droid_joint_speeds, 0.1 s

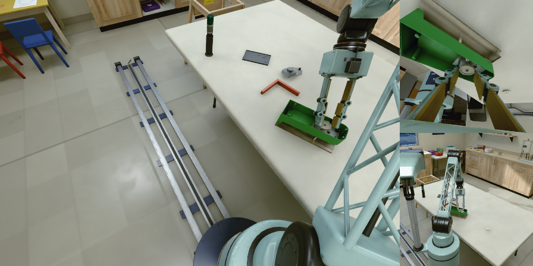R joints 21 41 108 -11 72 -8, 497 -251 102, -65 6 -76, -9 -100 1, 45. Torso joints 7. Base. Head 2 57. Camera 50 213 664, 55 2 -84, 4 -100 0

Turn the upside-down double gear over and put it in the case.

[0.01, 0.01, 0.00, 0.00, -0.01, 0.00, 0.77, 0.000, 0.000, 0.000, 0.00, 0.00, 0.00]
